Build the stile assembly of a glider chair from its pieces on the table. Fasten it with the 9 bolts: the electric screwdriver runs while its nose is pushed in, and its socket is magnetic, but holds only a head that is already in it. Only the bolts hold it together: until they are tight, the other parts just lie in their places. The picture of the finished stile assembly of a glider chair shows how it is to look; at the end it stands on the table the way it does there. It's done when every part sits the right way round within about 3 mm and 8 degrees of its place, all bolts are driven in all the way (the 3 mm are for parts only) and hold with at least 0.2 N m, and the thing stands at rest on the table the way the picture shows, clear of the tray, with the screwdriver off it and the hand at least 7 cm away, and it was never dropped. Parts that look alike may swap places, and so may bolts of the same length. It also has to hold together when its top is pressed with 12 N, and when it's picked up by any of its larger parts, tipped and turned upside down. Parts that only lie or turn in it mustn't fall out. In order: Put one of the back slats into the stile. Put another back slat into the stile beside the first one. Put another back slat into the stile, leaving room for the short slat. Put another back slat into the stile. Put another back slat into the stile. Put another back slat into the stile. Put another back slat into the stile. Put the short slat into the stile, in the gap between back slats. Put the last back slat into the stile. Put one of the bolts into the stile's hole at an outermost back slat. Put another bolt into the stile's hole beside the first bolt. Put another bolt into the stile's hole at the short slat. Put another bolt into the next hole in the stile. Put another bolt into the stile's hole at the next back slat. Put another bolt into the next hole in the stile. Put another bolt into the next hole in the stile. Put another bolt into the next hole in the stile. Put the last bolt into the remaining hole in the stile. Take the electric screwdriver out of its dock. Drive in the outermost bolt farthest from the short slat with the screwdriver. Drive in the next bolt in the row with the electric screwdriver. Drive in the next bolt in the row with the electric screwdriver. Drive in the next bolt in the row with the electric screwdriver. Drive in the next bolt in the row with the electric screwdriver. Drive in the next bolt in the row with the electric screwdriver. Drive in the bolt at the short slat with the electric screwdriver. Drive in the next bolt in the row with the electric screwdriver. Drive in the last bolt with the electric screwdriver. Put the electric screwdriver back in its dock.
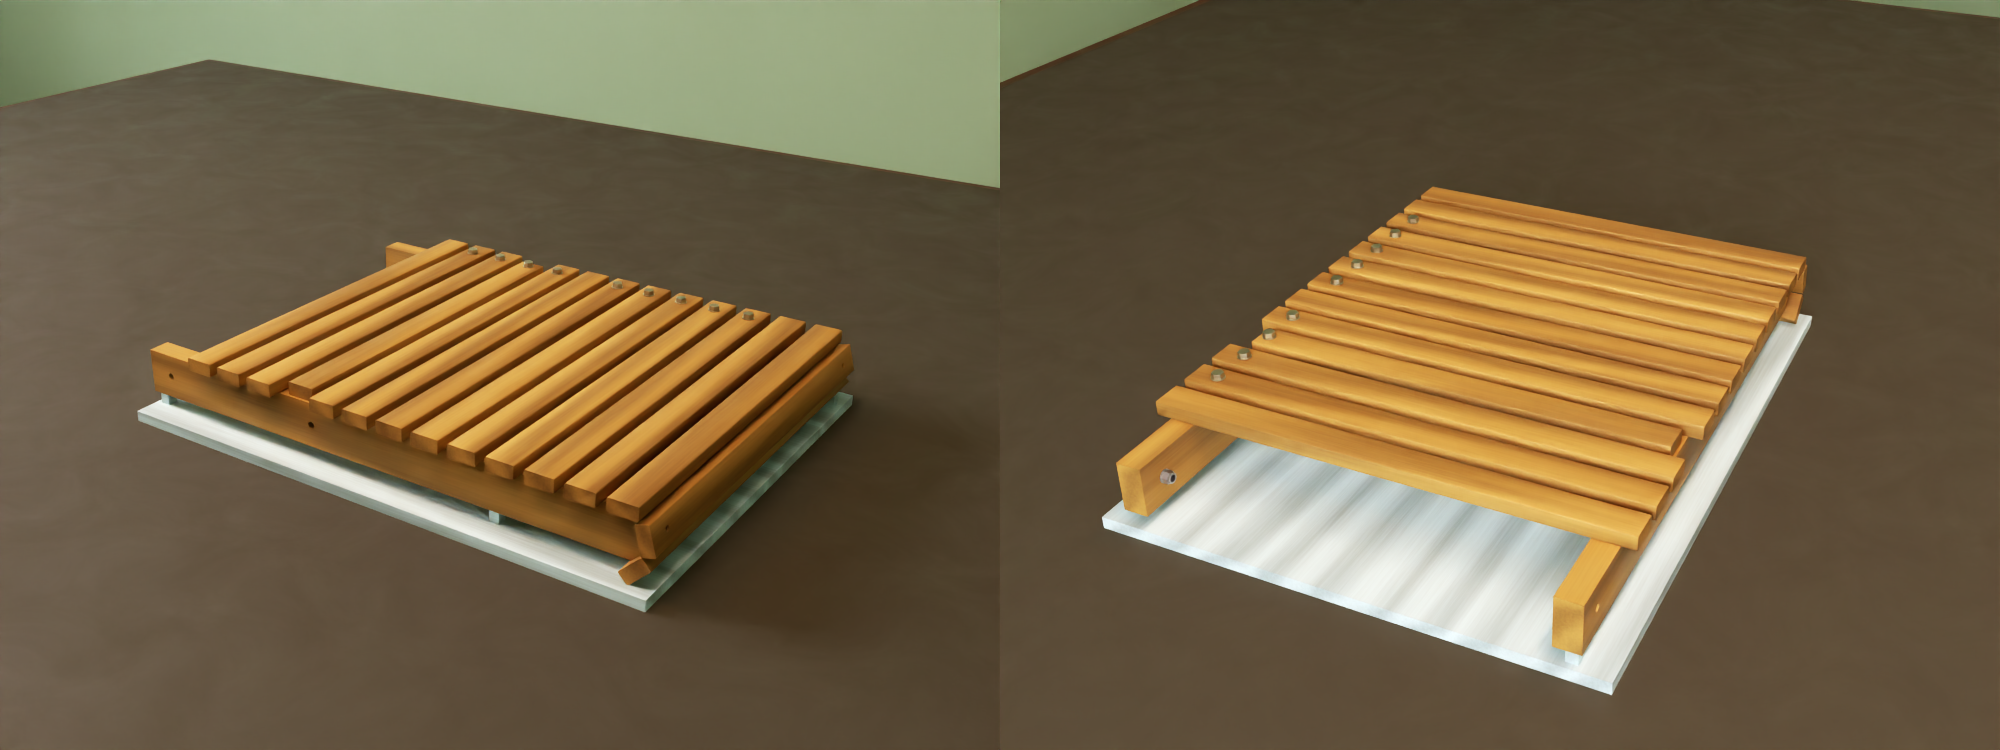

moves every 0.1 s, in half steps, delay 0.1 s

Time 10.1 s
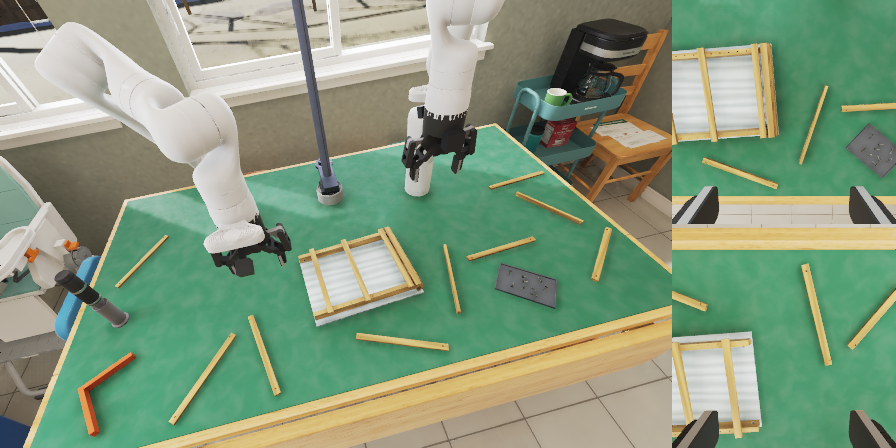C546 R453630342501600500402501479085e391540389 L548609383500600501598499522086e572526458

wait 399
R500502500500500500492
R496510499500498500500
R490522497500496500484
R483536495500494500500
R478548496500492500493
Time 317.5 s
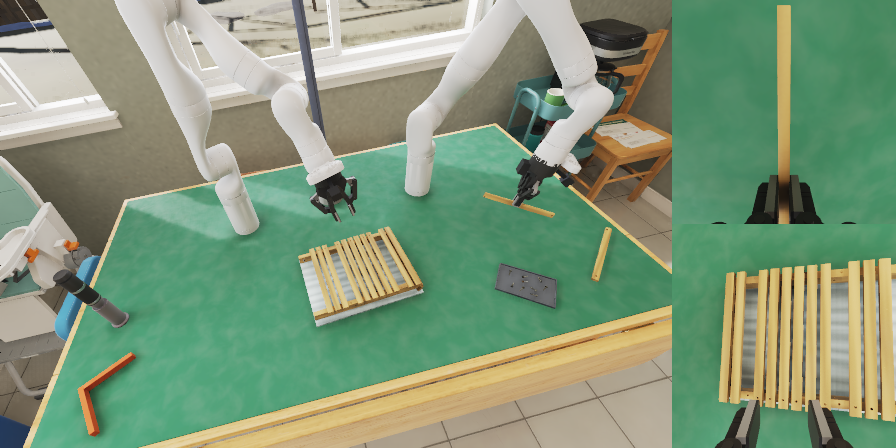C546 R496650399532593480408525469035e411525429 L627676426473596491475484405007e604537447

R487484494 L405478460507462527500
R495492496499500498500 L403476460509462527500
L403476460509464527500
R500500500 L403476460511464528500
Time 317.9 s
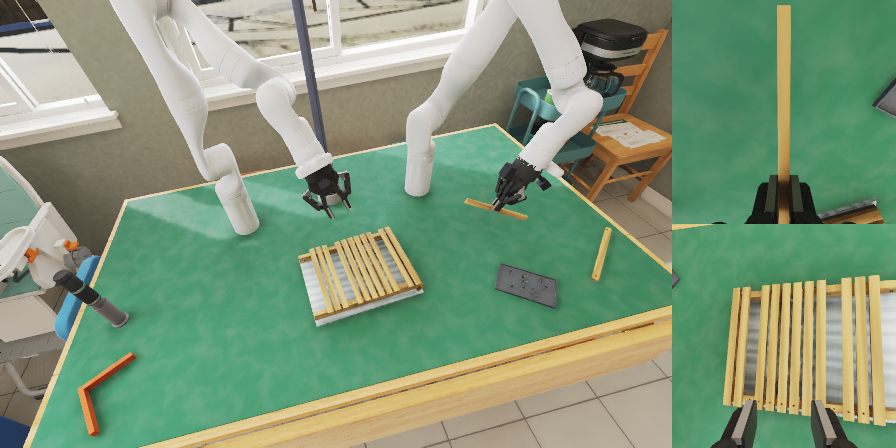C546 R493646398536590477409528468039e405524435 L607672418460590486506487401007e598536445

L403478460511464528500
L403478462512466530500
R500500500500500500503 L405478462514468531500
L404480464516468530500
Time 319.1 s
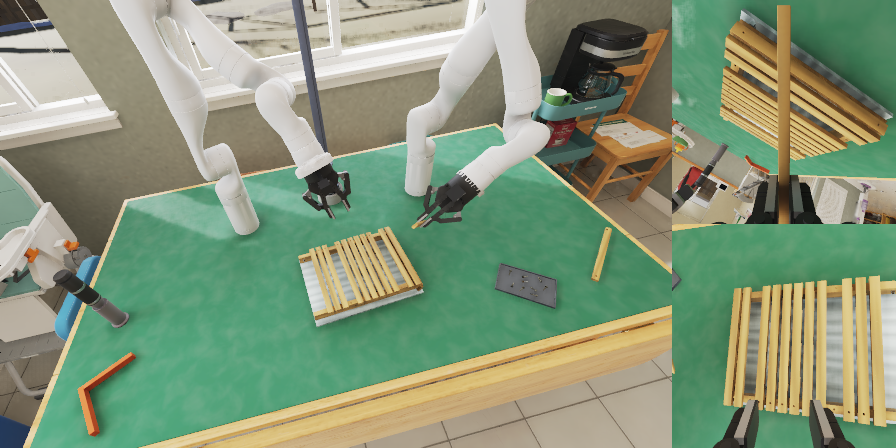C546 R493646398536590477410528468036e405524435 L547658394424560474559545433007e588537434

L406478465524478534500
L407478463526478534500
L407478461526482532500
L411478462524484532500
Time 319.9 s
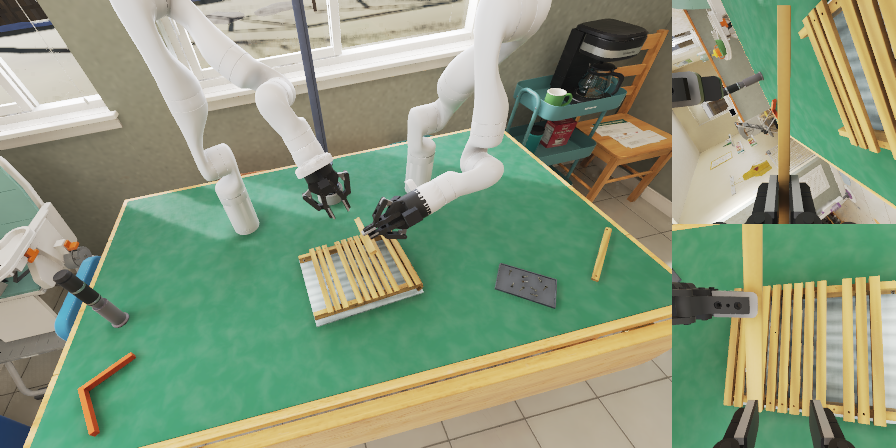C546 R493646398536590477410528468036e405524435 L510650379411533470541586471007e581546417

L480494490506496508500
L493498496
L498500499499500502500
hold
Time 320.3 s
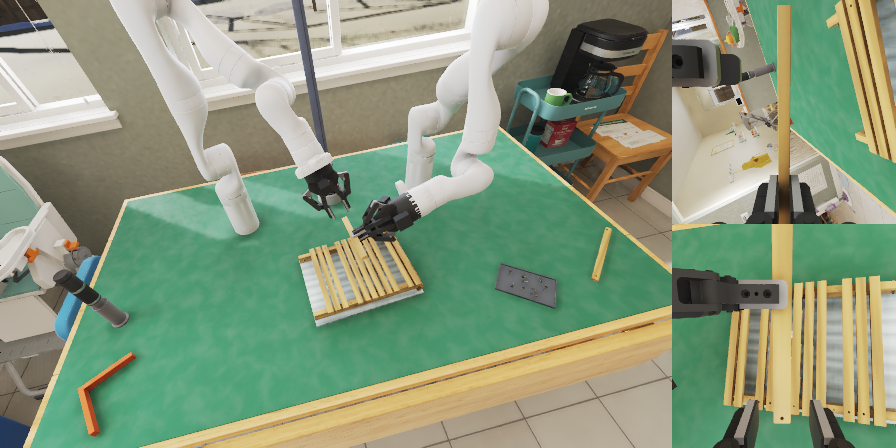C546 R493646398536590477410528468036e405524435 L504648377409529469536590478007e580548414

hold
hold
L500500500
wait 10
R500500500500500500495
R502502501
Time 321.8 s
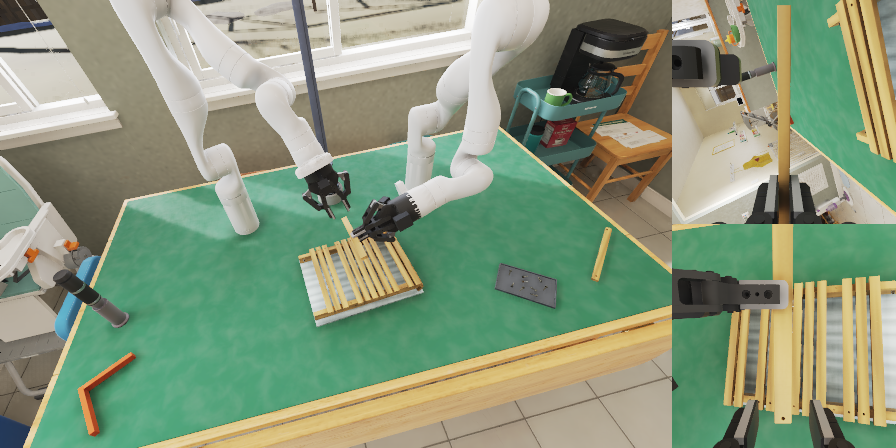C546 R493646398536590477410528468036e405524435 L504648377409528469536591478007e580548413

R502506499500500500492
R505512497
R507514498
R507518496
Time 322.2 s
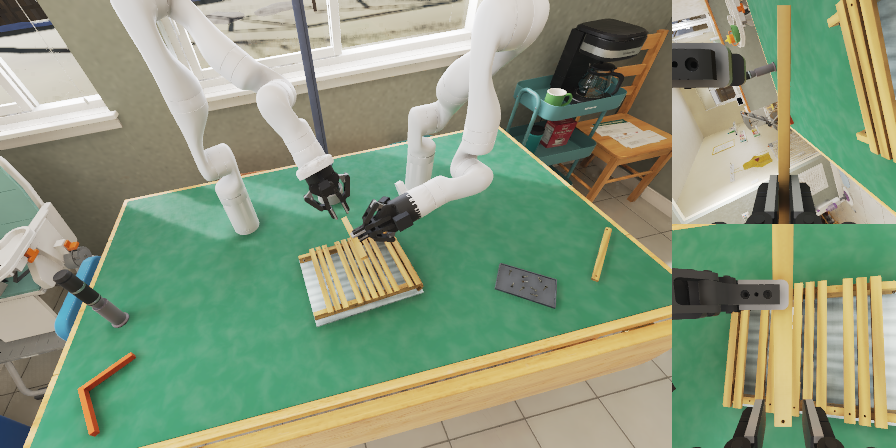C546 R493647397536590477409528468027e407525434 L504648377409528469536591478007e580548413

R507520496
R507520496
R509516498
R505512497
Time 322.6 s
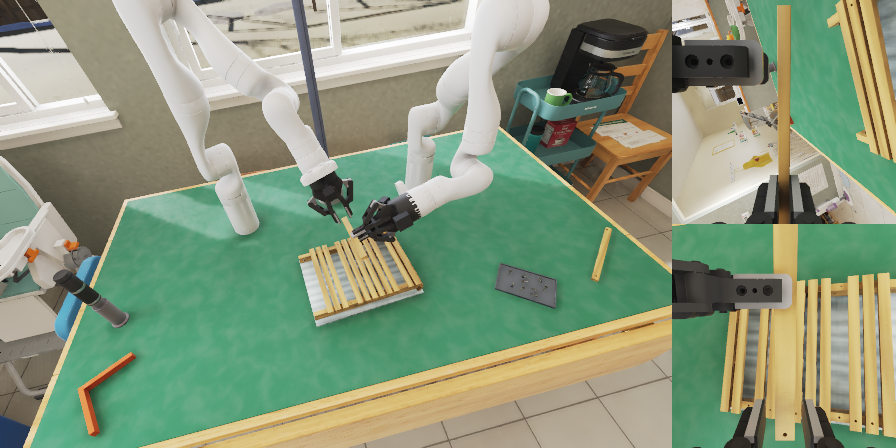C546 R495651397536590477410528468027e410525430 L504648377409528469536591478007e580548413

R504506499
R501504496
hold
R500502500
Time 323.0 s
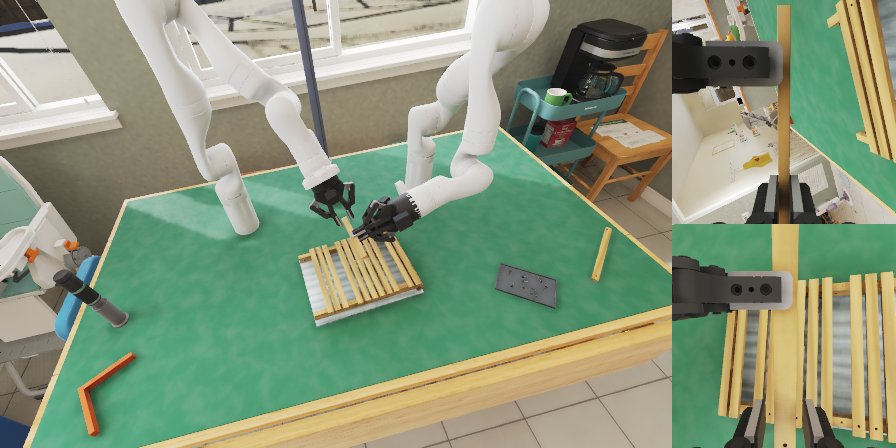C546 R496653396536590477410528468027e412526428 L504648377409528469536591477007e580548413

hold
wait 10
R500500500500500500473
hold
hold
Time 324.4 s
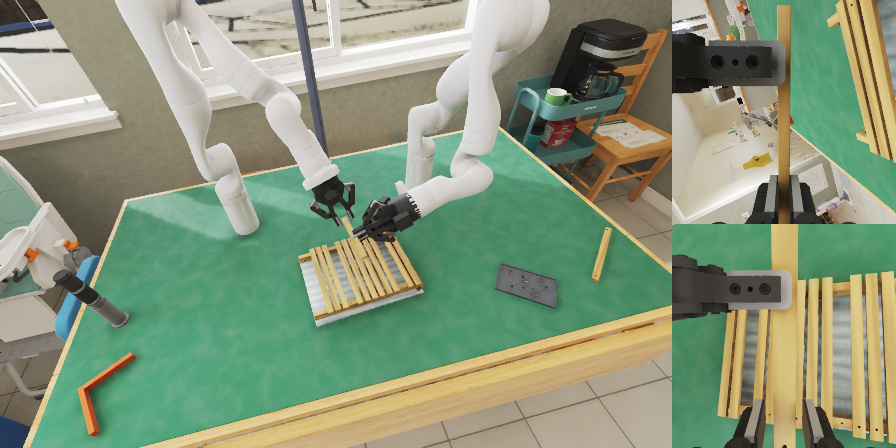C546 R496653396536590477410528468027e412526428 L504648377409528469536591478007e580548413

hold
hold
hold
hold
hold
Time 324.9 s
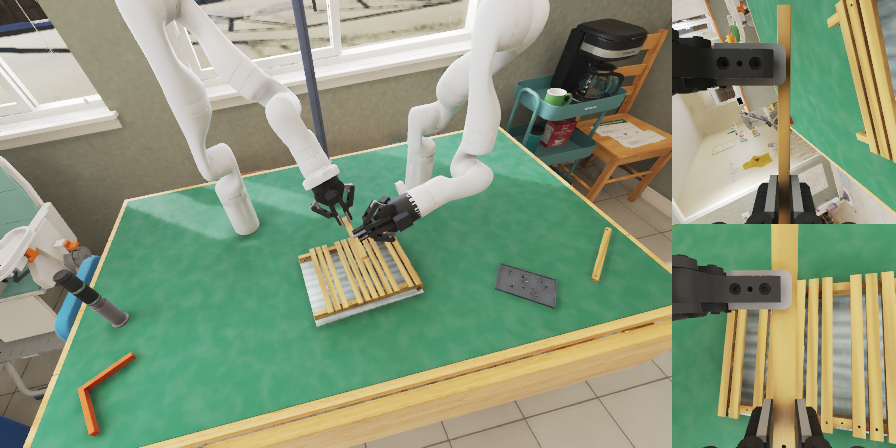C546 R496653396536590477409528468014e412526428 L504648377409528468536590477007e580548413

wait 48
L500500500500500500523
hold
hold
hold
hold
hold
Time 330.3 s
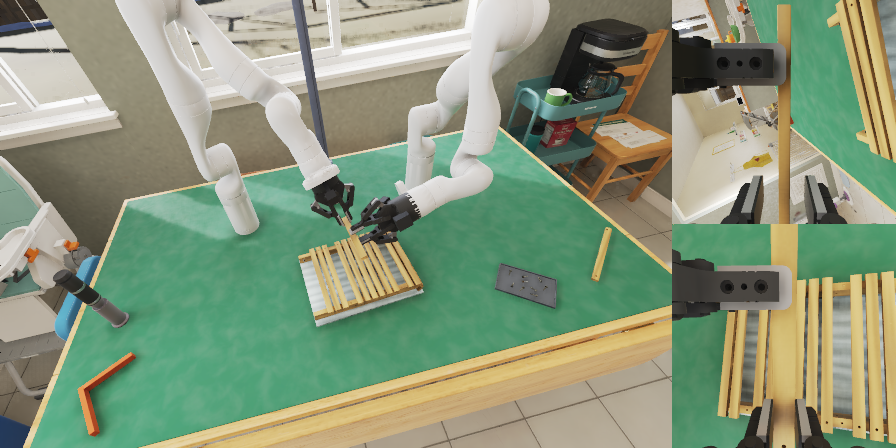C546 R496653396536590477410528468014e412526428 L504648377409528468536590477030e580548413

L504498501
R498500499 L510496503
R494502498 L521494506
R490506497 L533494509501500498500
R487512496503500505500 L546496513499500496500
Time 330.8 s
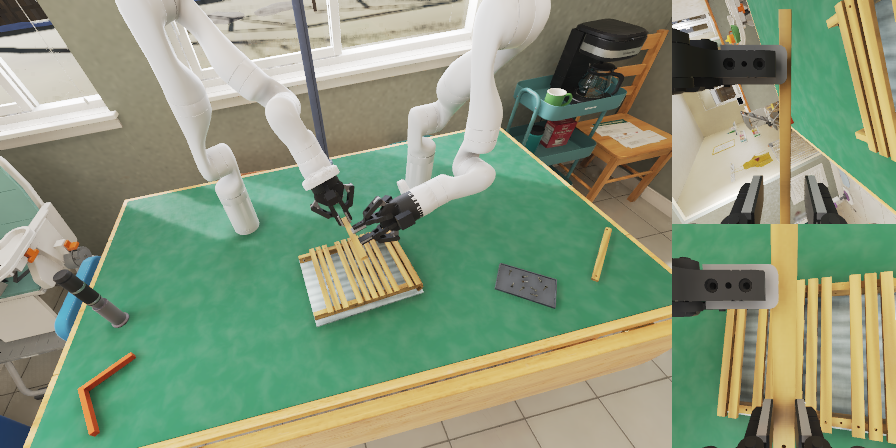C546 R496653396536590477410528468014e412526428 L506647378409528469536590477030e581547415

R483524495505500510500 L560498517500502494500
R480538496513500514500 L577500516499502489504
R478550498515500519500 L588504513498504485500
R475562499520500526500 L595508510499504481500
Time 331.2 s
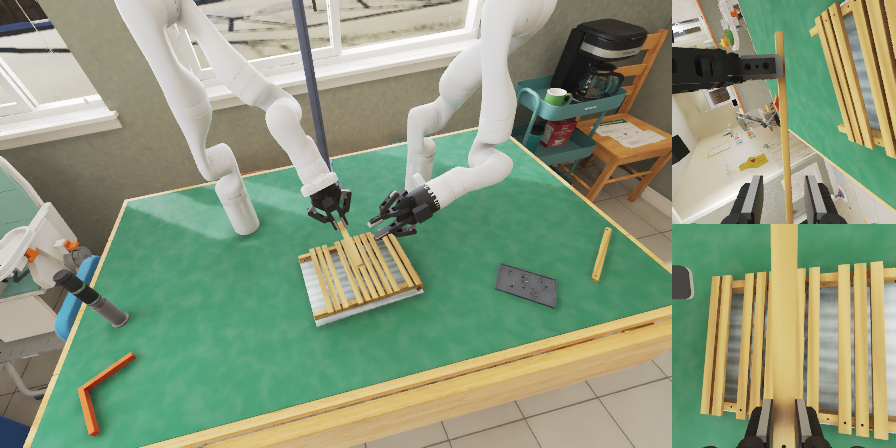C546 R492658395531593481408524469014e415527423 L519647381411533469541588477030e586544421

R474574503522498531500 L601516510500504479500
R476574504522500531500 L603520511498506477500
R480562503520500526500 L605522511499506475500
R487546501515500521500 L603522511499506475500
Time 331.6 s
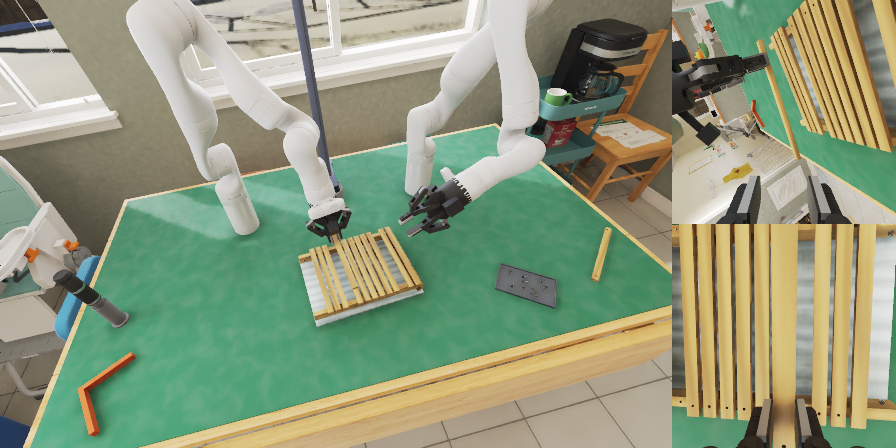C546 R487672396511599496405510471014e426534406 L539650383416545470552581475034e590540429

R492532500510500515500 L602524513499508475500
R496520501505500510500 L603522511499508475500
R498508499 L606520507499508475500
L606520507501508475500
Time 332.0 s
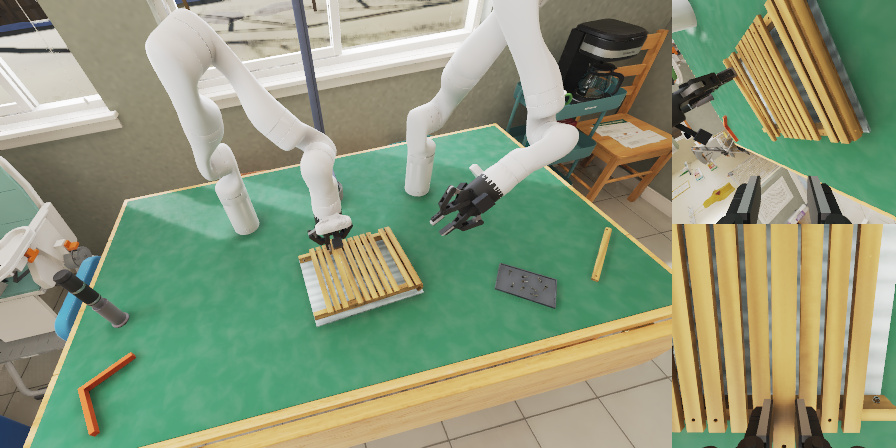C546 R485680396499600505404501472014e434541396 L561654386424559473564571471034e592539433

L604522509500508477500
L604522509500508477504
L605520511501508475500
L607518512501508475500
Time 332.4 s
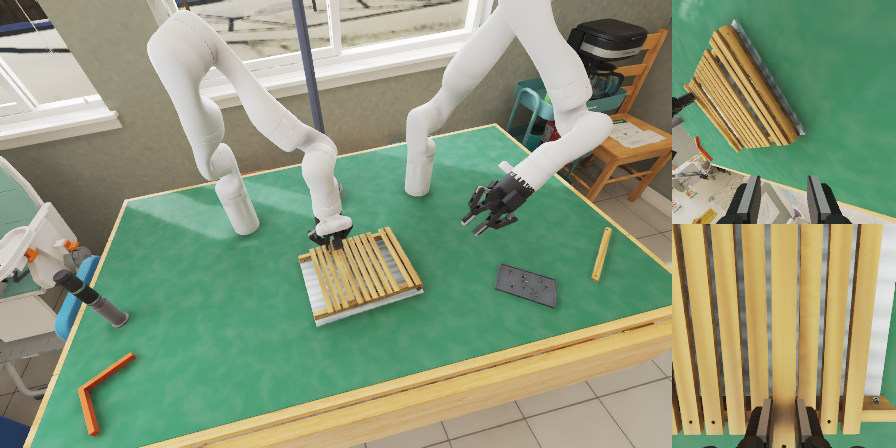C546 R485680396499600504404500472014e434541396 L583658388433571477574559467034e596540433

L605518509501508475500
L605520509501510475500
L605522509503510476500
L607524512502510478500
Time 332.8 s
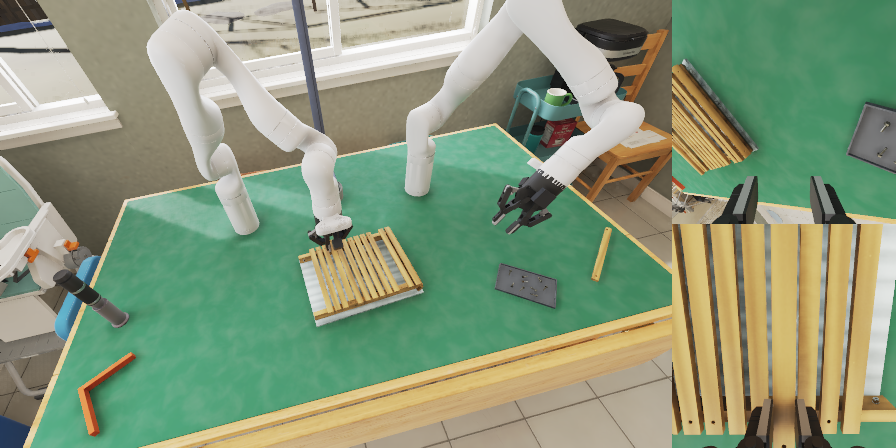C546 R485680396499600504404500472014e434541396 L605661390445581481581546462038e599542432

L607520512502510478500
L608520514503508476500
L601518510503510476500
L601520512503510476500
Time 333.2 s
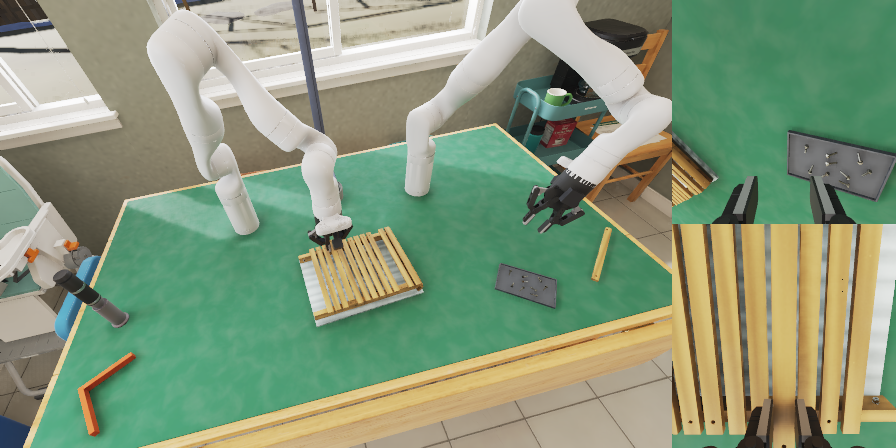C546 R485680396499600504404500472014e434541396 L627666393458589486584533457038e605546429

L602518513502510478500
L606520516504510478505
L606520514505510476500
L605518511505510476500
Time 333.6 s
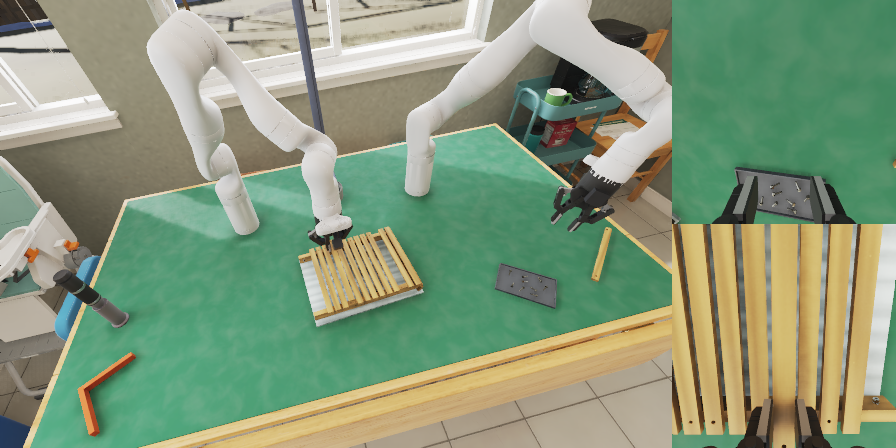C546 R485680396499600504404500472014e434541396 L649670396471595491585521451038e611551427

L603518511505510476497
L602518513506510479500
L602516513506510479500
L595514510505510481500
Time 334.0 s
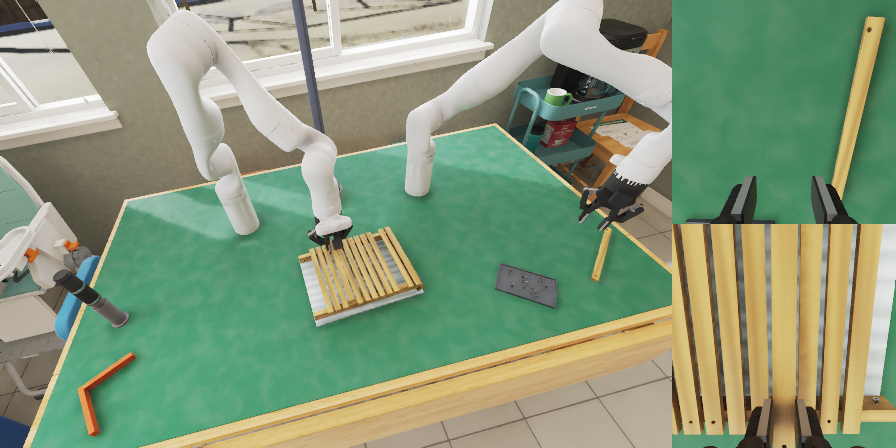C546 R485680396499600504404500472014e434541396 L671674398486599496583509445040e617557424

L577514505505510483500
L559514504504506487500
L545510504503504488500
L528506504
